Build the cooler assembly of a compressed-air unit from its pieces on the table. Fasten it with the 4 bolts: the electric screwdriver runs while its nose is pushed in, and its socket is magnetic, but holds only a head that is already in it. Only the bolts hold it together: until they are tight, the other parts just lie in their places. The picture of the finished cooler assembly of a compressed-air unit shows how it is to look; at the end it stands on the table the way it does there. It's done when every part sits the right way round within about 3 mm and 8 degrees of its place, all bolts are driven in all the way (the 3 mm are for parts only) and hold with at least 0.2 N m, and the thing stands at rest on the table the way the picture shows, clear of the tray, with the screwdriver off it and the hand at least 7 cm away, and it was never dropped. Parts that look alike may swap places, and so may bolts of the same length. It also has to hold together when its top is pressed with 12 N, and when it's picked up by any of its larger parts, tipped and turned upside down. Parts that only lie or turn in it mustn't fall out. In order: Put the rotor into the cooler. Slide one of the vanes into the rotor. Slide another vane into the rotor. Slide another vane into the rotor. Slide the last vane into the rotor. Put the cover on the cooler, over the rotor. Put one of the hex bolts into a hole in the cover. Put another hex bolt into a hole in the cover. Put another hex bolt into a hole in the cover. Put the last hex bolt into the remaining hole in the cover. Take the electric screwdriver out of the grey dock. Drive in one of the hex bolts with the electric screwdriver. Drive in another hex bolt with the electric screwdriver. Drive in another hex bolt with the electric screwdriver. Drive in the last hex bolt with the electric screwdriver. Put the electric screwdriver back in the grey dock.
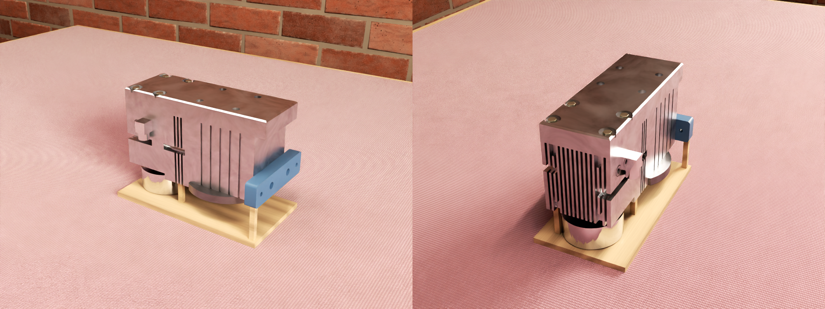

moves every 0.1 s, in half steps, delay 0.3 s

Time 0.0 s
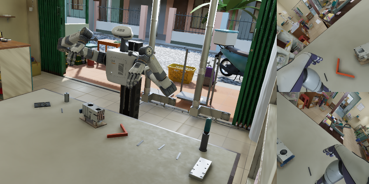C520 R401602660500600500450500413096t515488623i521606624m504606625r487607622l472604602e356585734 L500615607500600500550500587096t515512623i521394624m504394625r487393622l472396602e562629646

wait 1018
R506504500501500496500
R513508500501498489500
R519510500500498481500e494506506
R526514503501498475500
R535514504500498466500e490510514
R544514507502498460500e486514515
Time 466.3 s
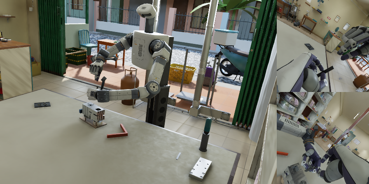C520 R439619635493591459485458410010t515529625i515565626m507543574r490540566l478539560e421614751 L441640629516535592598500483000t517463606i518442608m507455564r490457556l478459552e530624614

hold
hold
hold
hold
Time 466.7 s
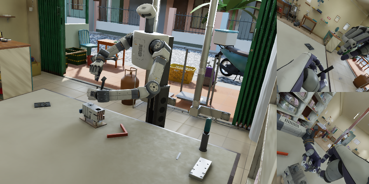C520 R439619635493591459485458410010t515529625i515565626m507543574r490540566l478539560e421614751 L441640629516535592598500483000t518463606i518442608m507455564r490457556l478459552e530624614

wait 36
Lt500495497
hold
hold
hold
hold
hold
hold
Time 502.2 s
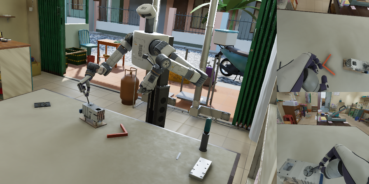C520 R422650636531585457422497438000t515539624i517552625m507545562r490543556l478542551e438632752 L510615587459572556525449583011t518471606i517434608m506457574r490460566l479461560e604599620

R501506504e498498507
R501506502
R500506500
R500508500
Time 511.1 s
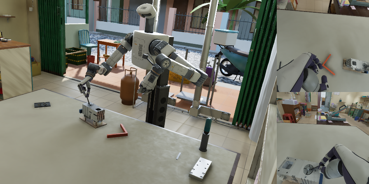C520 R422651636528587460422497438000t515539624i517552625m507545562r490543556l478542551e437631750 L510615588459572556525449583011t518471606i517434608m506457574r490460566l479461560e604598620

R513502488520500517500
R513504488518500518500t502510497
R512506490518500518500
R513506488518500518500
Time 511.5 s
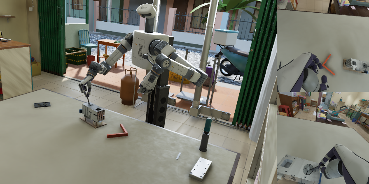C520 R423651634521593470422497438000t515540624i517552625m507545562r490543556l478542551e437629745 L510615588459572556525449583011t518471606i517434608m506457574r490460566l479461560e604598620

R511500488516500518500 L500500500
R514500490515500516500
R512500490515500516500t501509497e493472469
R509500489515500516500e484462469
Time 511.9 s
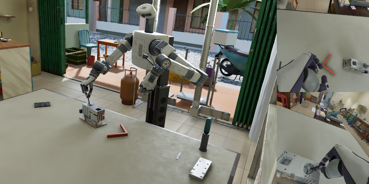C520 R425651633509598482422495437000t516540624i517550625m507545562r490543556l478542551e437626738 L510615587459572556525449583011t518471606i517434608m506457574r490460566l479461560e604598620

R509504489515500516500e487464471
R509506489513500515500
R510508491512500513500e501476475
R508512493512500511500
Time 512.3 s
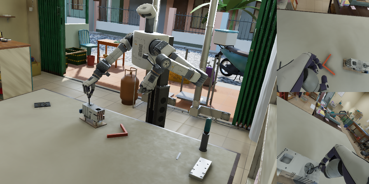C520 R427651631496600494423493437000t516542624i517548624m507545562r490543556l478542551e436618730 L510615587459572556525449583011t518471606i517434608m506457574r490460566l479461560e604599620

R508512491509500510500e499476477
R508514493509500510500
R506510492509500510500e503478476
R508512493509500510500
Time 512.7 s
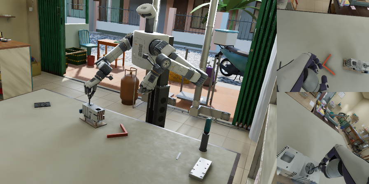C520 R428652629487599501424491436000t515542624i517548624m507545562r490543556l478542551e436615726 L510615588459572556525449583011t518471606i517434608m506457574r490460566l479461560e604598620

R505510494506500506500e501482483
R504512499503500503500t503508498
R498510501e493486496
R501512502
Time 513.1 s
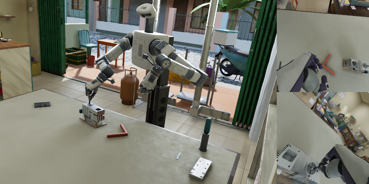C520 R430654628480598508424490435000t514542623i517548624m507545562r490543556l478542551e437611722 L510615587459572556525449583011t518471606i517434608m506457574r490460566l479461560e604598620

R497510503496500495500t504508497e487490506
R495510506493500490500
R490508507490500488500e474496525
R492510509488500487500
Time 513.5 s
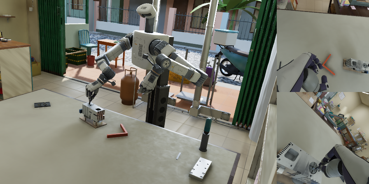C520 R430656628479597509425490435000t514543624i517548624m507545562r490543556l478542551e436608721 L510615588459572556525449583011t518471606i517434608m506457574r490460566l479461560e604598620

R492510507491500490500e477496522
R495512506496500493500
R501498498501500502500e505504496
hold
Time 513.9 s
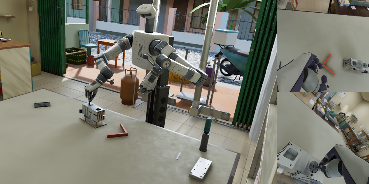C520 R429657629487599501424491436000t515543624i517548624m507545562r490543556l478542551e431608725 L510615588459572556525449583011t518471606i517434608m506457574r490460566l479461560e604599620

hold
hold
hold
hold
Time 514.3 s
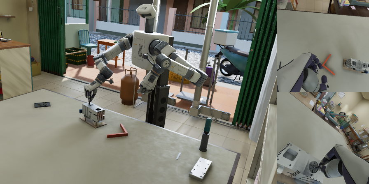C520 R429657629487599501424491436000t515542624i517548624m507545562r490543556l478542551e431608725 L510615587459572556525449583011t518471606i517434608m506457574r490460566l479461560e604599620

hold
hold
hold
hold
Rt502506498i501495498
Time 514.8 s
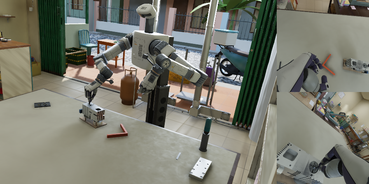C520 R429657629487599501424490436000t515542624i517548624m507545562r490543556l478542551e432608725 L510615587459572556525449583011t518471606i517434608m506457574r490460566l479461560e604599620

Rt500502499i500498499
Rt500499500i500501500
Rt500497500i499503500
Rt500495500i499506500m500500501
Rt501491500i499511500m500500502r500499502l500499501
Rt500494501i499509501m500498507r500498506l501498505
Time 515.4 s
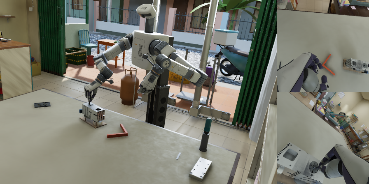C520 R429657629487599501424490436000t515541624i517550624m507545562r490543556l478542551e432608725 L510615587459572556525449583011t518471606i517434608m506457574r490460566l479461560e604599620

Rm500497506r500499504l500498504
R500498500t500497500i499504501m500499506r500497504l501499506
R500490500m500501504r500498504l500499504
R500478500t500497500i499503500m499501504l500499504e488476495
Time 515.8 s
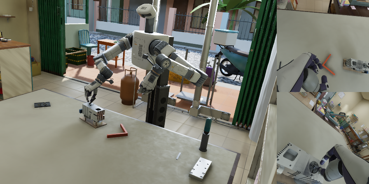C520 R429657629487599501424490436004t515533624i516560625m507544567r490541560l479540554e432608725 L510615587459572556525449583011t518471606i517434608m506457574r490460566l479461560e604599620

R498464501l500500502e481458493
R498456501i500501500m500500502r500501501e479452492
R500458500m500500501r500501501
R502466501r500501501
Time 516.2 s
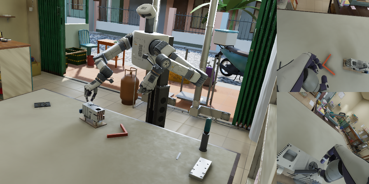C520 R429655629487599501424490436008t515531624i515563626m506544572r490539564l478539559e431607725 L510615587459572556525449583011t518471606i517434608m506457574r490460566l479461560e604599620

R501480502
Rr500500501
hold
R499500498
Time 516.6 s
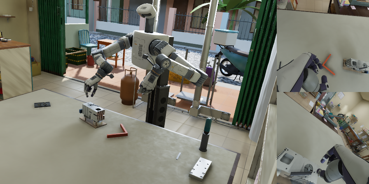C520 R429646629486599501424490436009t515530625i515564626m506544574r490540565l479539560e427599724 L510615587459572556525449583011t518471606i517434608m506457574r490460566l479461560e604599620

hold
hold
hold
hold
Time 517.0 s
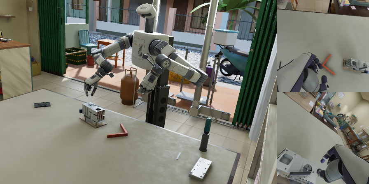C520 R429646629487599501424490436009t515529625i515564626m506544574r490540566l479539560e427599724 L510615587459572556525449583011t518471606i517434608m506457574r490460566l479461560e604599620

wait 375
Rt500495501i499506501
Rt500483502i499520502
Rt500469501i499532500
Rt500467498i500530498
Rt500475496i501521496
hold
hold
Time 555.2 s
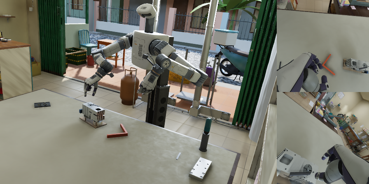C520 R429646629487599501424490436036t515513627i514584628m506544574r490540566l479539560e427599724 L510615587459572556525449583011t518471606i517434608m506457574r490460566l479461560e604599620

Ri500504499
hold
hold
hold
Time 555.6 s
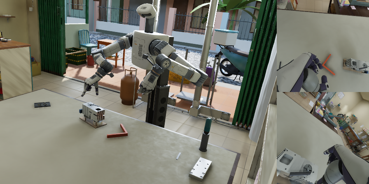C520 R429646629487599501424490436069t515488623i515602625m506544574r490540566l479539560e427599724 L510615587459572556525449583011t518471606i517434608m506457574r490460566l479461560e604599620

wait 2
Lt500503504i499497505
Lt500512513i497486514
Lt501524517i497471516
Lt500532512i499468509
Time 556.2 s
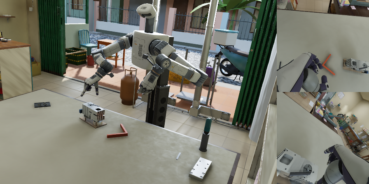C520 R429646629487599501424490436072t515488623i515606624m506544574r490540566l479539560e427599724 L510615587459572556525449583012t518472607i517433609m506457574r490460566l479461560e604599620

Lt499528504i501480502
Lt497517499i501490498
hold
Li500497499
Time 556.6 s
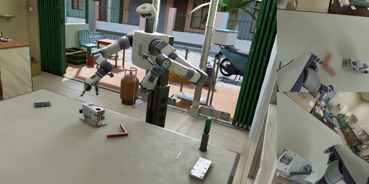C520 R429646629487599501424490436072t515488623i515606624m506544574r490540566l479539560e427599724 L510615587459572556525449583063t518505624i515398625m506457574r490460566l479461560e604599620

hold
hold
hold
hold
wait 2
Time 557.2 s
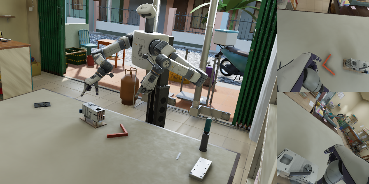C520 R429646629487599501424490436072t515488623i515606624m506544574r490540566l479539560e427599724 L510615587459572556525449583072t515512623i515394623m506457574r490460566l479461560e604599620

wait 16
Rt500510502i500495502 Lt499489501i500510502
R502502499500496500500t500516501i500489502 Lt499483501i500519502
R504506501501492498500t500515499i500485501 Lt500485501
R508512500501488496500t500510494i500488496 Lt500487500i500513500
R510516499501484496500t501510488i500490490 Lt500486500i500512500
R512518498499478496500t501510485i501488483 Lt500487500i500512500
R515520500498476494500t501511488i501489487 Lt500489500i500512500
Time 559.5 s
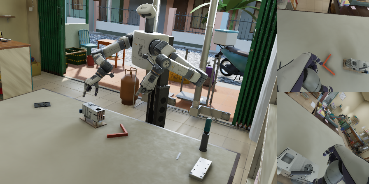C520 R430647629488599501427492432046t515506622i515589625m506544574r490540566l479539560e427600725 L510615587459572556525449583044t515494624i515414625m506457574r490460566l479461560e604599620

R515520500500474492500t501512493i501490492e489504518 Lt500491500i500512500
R513520500500474494500i501491498 Lt500492500i500510500
R515520500500476494500t500506500i500497500 Lt500491500i500505500
R515522500500476494500t500503499i501496499m500500499r500500499l500500499 Lt500498499i500504499
